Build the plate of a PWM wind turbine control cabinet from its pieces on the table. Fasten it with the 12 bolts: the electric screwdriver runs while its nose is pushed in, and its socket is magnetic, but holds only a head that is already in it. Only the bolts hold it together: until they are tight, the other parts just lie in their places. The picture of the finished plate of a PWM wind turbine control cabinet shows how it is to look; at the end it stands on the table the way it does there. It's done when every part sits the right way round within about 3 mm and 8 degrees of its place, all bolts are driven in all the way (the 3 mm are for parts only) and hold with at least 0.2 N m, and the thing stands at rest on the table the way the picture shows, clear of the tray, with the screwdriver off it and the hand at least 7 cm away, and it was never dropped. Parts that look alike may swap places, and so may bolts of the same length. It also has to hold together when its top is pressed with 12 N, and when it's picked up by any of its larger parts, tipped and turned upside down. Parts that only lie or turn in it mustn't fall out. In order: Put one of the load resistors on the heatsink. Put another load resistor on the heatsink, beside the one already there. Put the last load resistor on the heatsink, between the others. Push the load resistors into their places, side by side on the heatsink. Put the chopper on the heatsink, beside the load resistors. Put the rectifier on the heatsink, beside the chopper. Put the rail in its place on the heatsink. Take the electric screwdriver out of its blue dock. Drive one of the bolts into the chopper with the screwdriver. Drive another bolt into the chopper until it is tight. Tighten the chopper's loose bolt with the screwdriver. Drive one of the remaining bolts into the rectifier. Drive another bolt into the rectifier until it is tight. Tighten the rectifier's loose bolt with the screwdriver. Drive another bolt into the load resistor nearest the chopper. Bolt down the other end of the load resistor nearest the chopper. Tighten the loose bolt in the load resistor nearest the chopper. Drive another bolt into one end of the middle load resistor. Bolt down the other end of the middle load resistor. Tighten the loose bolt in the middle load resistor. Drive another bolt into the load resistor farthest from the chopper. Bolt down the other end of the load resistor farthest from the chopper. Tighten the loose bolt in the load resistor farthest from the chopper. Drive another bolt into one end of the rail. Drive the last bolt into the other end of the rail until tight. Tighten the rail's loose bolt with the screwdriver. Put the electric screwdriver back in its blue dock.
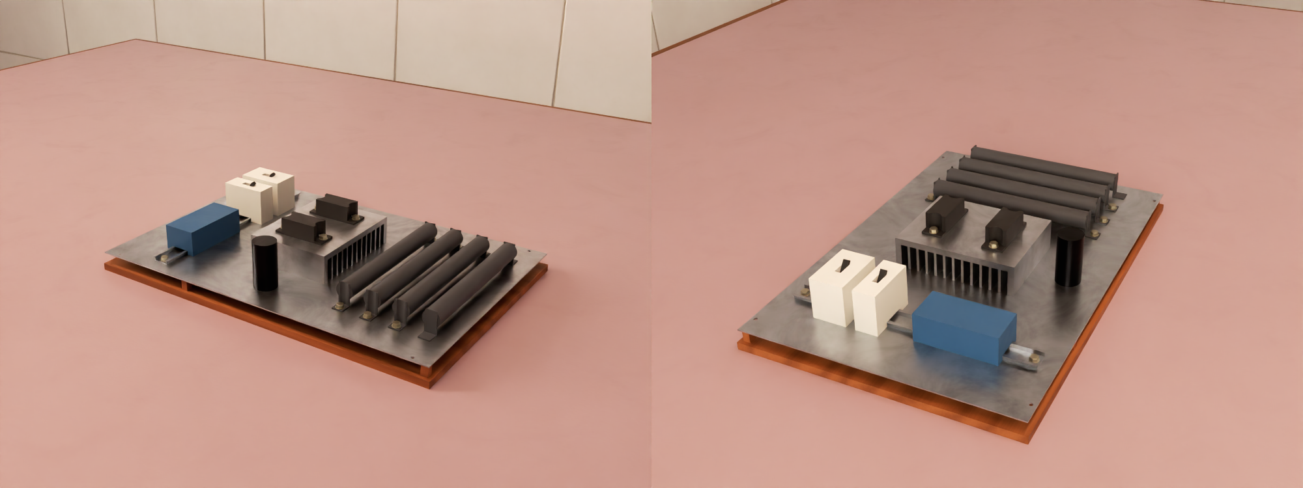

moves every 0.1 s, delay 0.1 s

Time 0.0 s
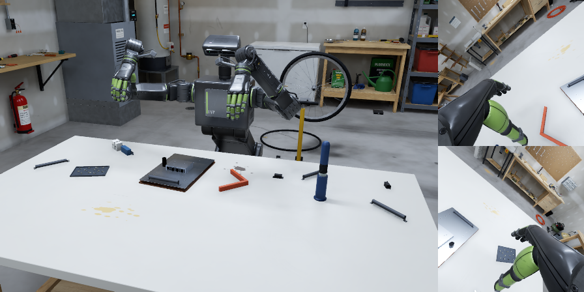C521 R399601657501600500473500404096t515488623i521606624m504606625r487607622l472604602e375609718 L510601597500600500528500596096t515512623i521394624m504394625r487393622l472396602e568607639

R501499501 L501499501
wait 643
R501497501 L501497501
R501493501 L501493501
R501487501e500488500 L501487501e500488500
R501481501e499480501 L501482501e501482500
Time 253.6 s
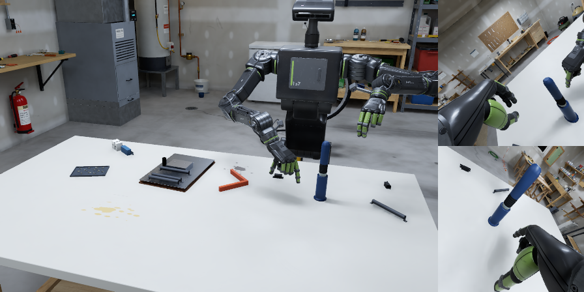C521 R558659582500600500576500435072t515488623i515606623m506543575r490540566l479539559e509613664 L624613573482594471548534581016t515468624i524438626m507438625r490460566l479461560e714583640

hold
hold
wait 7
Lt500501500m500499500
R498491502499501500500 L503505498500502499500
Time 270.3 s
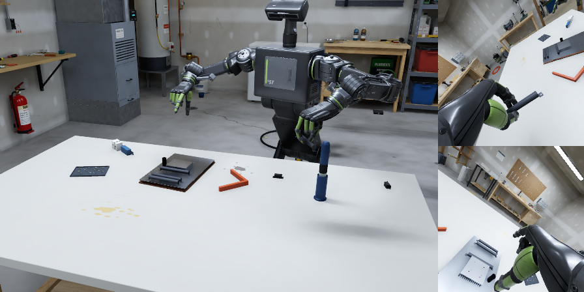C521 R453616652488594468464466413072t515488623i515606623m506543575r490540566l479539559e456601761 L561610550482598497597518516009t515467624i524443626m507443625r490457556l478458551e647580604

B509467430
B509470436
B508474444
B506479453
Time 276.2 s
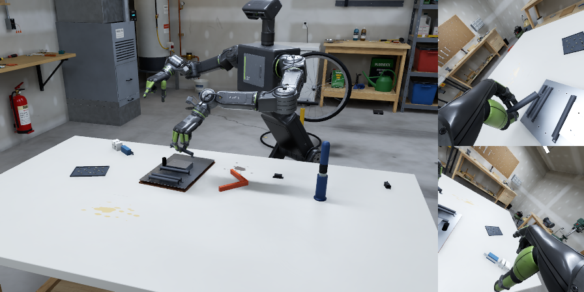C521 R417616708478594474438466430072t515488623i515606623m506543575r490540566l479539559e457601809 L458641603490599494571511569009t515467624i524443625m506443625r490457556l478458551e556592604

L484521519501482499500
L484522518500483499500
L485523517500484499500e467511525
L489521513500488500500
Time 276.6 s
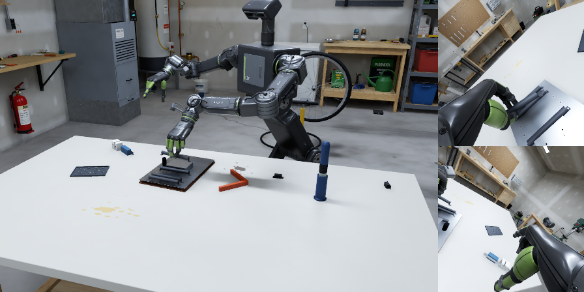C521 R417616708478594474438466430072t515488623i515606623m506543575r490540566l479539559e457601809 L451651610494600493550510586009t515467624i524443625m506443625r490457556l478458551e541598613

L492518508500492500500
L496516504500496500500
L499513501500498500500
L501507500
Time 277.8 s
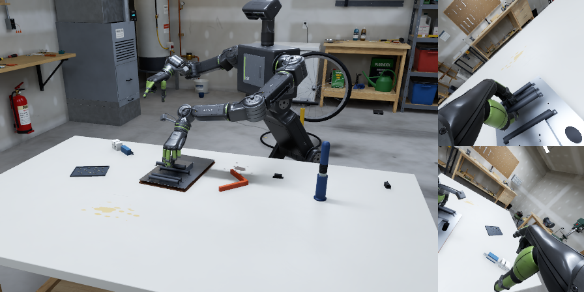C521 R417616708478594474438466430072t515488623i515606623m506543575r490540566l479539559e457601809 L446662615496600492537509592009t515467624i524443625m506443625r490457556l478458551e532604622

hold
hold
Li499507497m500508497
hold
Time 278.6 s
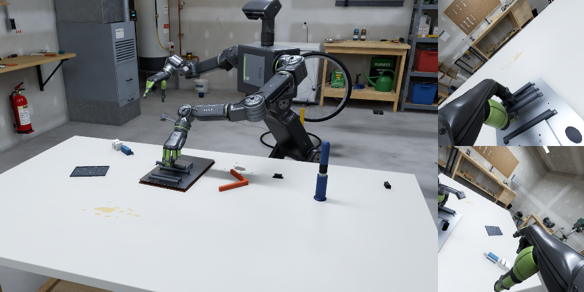C521 R417616708478594474438466430072t515488623i515606623m506543575r490540566l479539559e457601809 L446662615496600492537509592009t515467624i524443625m506443625r490457556l478458551e532604622

hold
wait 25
L501499500
L501506500501501502500
L501515500502501504500
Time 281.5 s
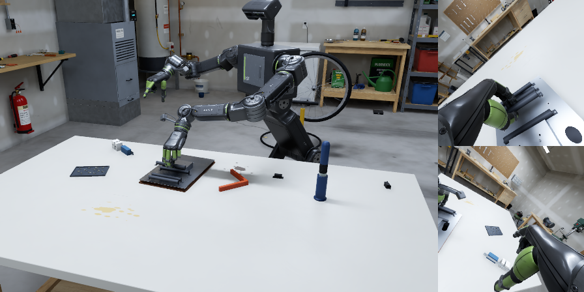C521 R417616708478594474438466430072t515488623i515606623m506543575r490540566l479539559e457601809 L446662615496600492537509592009t515467624i524443625m505443625r490457556l478458551e532604622

L501516499501501503500
L501512498
L501508500
L501504500m500509496
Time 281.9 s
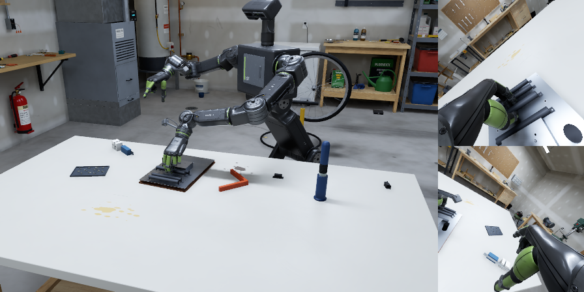C521 R417616708478594474438466430072t515488623i515606623m506543575r490540566l479539559e457601809 L446669614492599494538509592009t515467624i524443625m505443625r490457556l478458551e534607622

L501503500
L501503500
hold
hold
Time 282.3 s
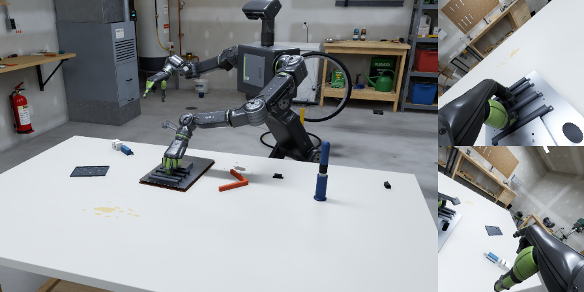C521 R417616708478594474438466430072t515488623i515606623m506543575r490540566l479539559e457601809 L446671614492599493538509592009t515467624i524443625m506443625r490457556l478458551e533608623

L502499500
hold
hold
hold
L501498500
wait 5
Lm500509495
hold
hold
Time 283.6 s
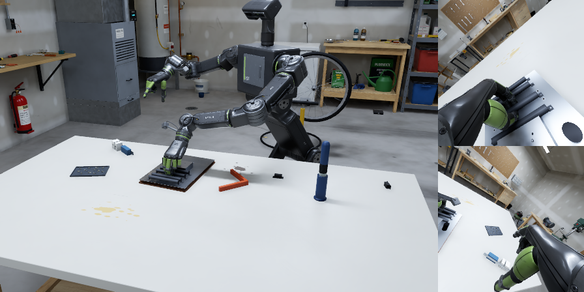C521 R417616708478594474438466430072t515488623i515606623m506543575r490540566l479539559e457601809 L446671614492599493538509592009t515467624i524443625m506443625r490457556l478458551e533608623

Lt501484495m499508496
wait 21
Li499506498
hold
hold
hold
hold
hold
hold
hold
Lt502484495
hold
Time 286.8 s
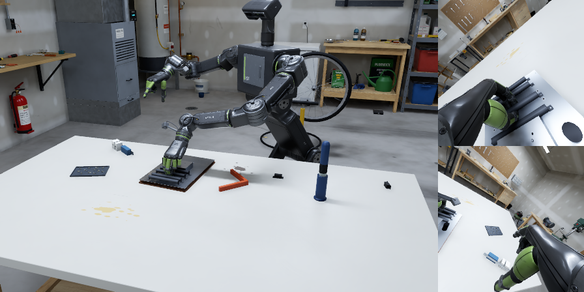C521 R417616708478594474438466430072t515488623i515606623m506543575r490540566l479539559e457601809 L446671614492599493538509592009t515468624i524443625m506443625r490457556l478458551e533608623

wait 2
L501499500t501485495m499507496
Lt500493498i499503499m500503498
Lt500501500i500499500m500499500
Lt500503500i500497500m500498500
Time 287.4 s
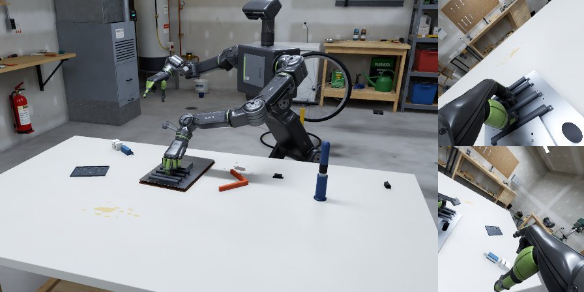C521 R417616708478594474438466430072t515488623i515606623m506543575r490540566l479539559e457601809 L446671614492599493538509592010t515468624i524443625m506443624r490457556l478458551e533608623

Lt500502500i500498500
Lm500499500
Lt500499500
L502497499
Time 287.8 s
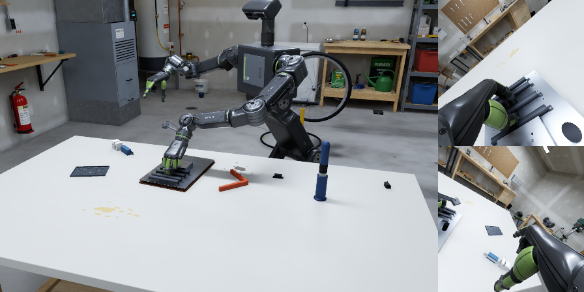C521 R417616708478594474438466430072t515488623i515606623m506543575r490540566l479539559e457601809 L446671614492599493538509592015t515470624i524440625m506441625r490457556l478458551e533608623

L502494499
L501491499t500499500
L501490500e499493497
L501488500i500498500m500498500r500501502l500501502
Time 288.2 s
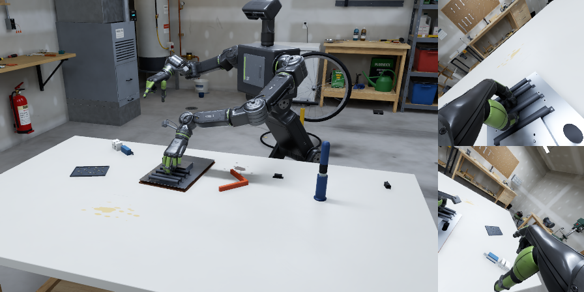C521 R417616708478594474438466430072t515488623i515606623m506543575r490540566l479539559e457601809 L446669614492599494538509592014t515469624i524440625m506441625r490457556l478458551e534608623

L501484499m500497500r500501503l500501503
L502482500r500502507l501502506
L502480500r500501506l500501504
L501485500m500499501l500500502
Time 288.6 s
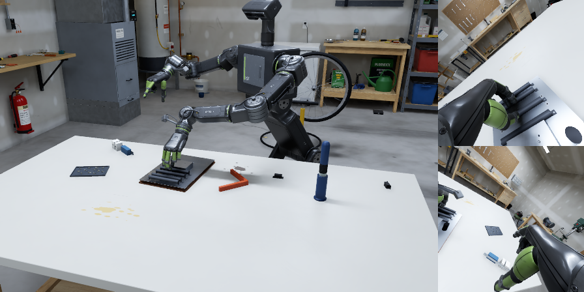C521 R417616708478594474438466430072t515488623i515606623m506543575r490540566l479539559e457601809 L446662614492599493538509592016t515469624i524438625m506438625r490459561l479460555e534604621

Lr500500502l500500502
Lr500500502
Lr500500502
Lr500500502l500500501
Ll500501502
hold
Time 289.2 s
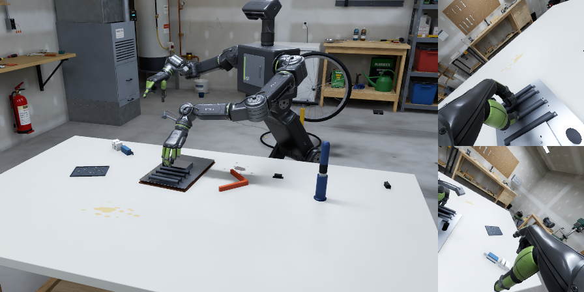C521 R417616708478594474438466430072t515488623i515606623m506543575r490540566l479539559e457601809 L446660614492599493538509592016t515469624i524438625m506437626r490460566l478461559e534603620

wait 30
Lt500501500i500498500
Lt499509502i499488502m499506496
Lt499524503i498473503m499518478
Lt500533501i496465500m499519461
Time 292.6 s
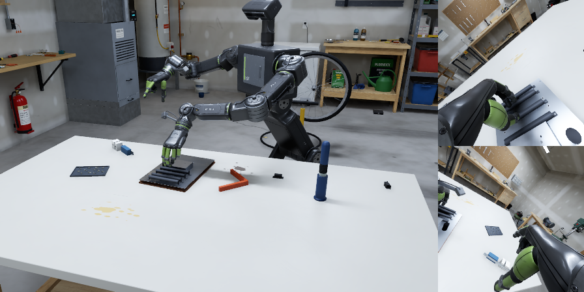C521 R417616708478594474438466430072t515488623i515606623m506543575r490540566l479539559e457601809 L446660614492599493538509592024t515474626i524430627m505442622r490460566l478461560e534603620

Lt501533497i493471496m501511461
Lm501501474
Li496493497m501499488
hold
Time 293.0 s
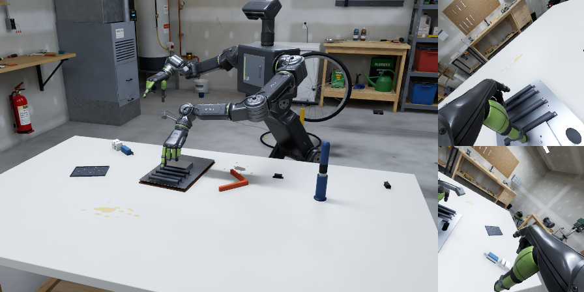C521 R417616708478594474438466430072t515488623i515606623m506543575r490540566l479539559e457601809 L446660614492599493538509592069t515510624i517396624m506457577r490460566l478461560e534603620

hold
hold
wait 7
L501497500500502500500
L502495500500505500500
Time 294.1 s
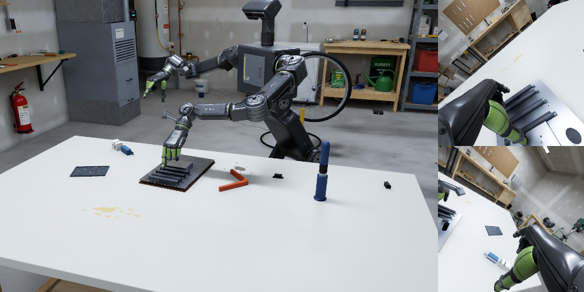C521 R417616708478594474438466430072t515488623i515606623m506543575r490540566l479539559e457601809 L446660614492599494538509592069t515512623i516398625m506457575r490460566l478461560e534603620

L502494500500509500500
L502495500500513499500
L502497501500515499500
L502499501500517499500e510494490
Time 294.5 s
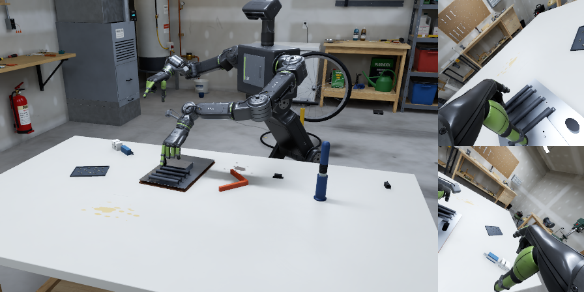C521 R417616708478594474438466430072t515488623i515606623m506543575r490540566l479539559e457601809 L446658615492600495552509585070t515512623i516398625m506457575r490460566l478461560e537602617

L502499502500518499500
L502499501500517499500
L502500501500517499500
L501500501500518499500
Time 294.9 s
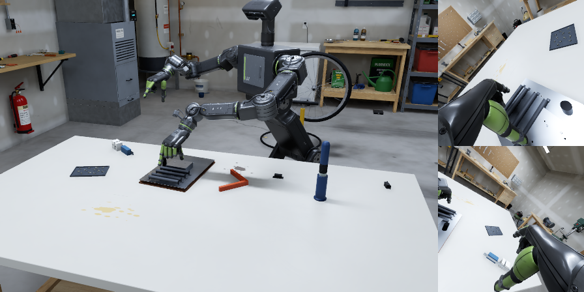C521 R417616708478594474438466430072t515488623i515606623m506543575r490540566l479539559e457601809 L446659616493600496573508568070t515512623i516398625m506457575r490460566l478461560e541600613

L501500501500517499500
L502500501501517499500
L502500501501517499500
L502499501500518499500
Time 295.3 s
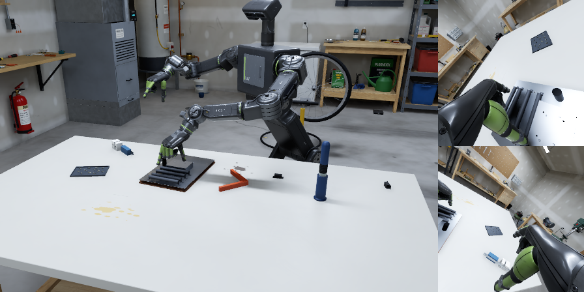C521 R417616708478594474438466430072t515488623i515606623m506543575r490540566l479539559e457601809 L446659616494600498588506547070t515512623i516398625m506457575r490460566l478461560e545599611

L502500501500518499500e502491496
L502500502500518499500
L501500502500517499500
L502500501500517498500
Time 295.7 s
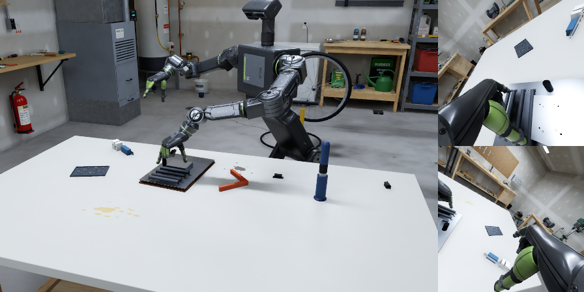C521 R417616708478594474438466430072t515488623i515606623m506543575r490540566l479539559e457601809 L447659617496600499598504522070t515512623i516398625m506457575r490460566l478461560e547595609

L502500501500517498500
L502500501500518499500
L502501501500518499500
L502502502500518499500
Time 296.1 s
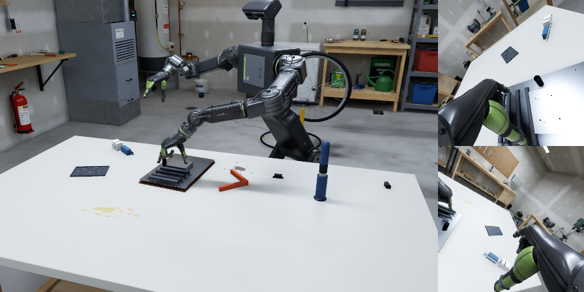C521 R417616708478594474438466430072t515488623i515606623m506543575r490540566l479539559e457601809 L447660618498600500600502496070t515512623i516398625m506457575r490460566l478461560e546594609

L501502503500517499500
L501502502500515499500
L502504501500513500500
L502506501500511500500
